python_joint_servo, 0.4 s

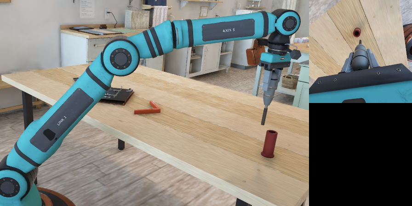R joints 43 34 46 1 100 -118, 722 -619 1017, 0 1 -100, -97 26 0, 37. Base. Camera -368 -1021 1297, 72 62 -32, 67 -74 7
arm.servo_j([0.756, 0.595, 0.802, 0.009, 1.747, -2.067])
arm.gripper.move(0.037)
base.move(0.000, 0.000, 0.000)

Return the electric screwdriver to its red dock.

arm.servo_j([0.783, 0.641, 0.818, 0.004, 1.682, -2.095])
arm.gripper.move(0.026)
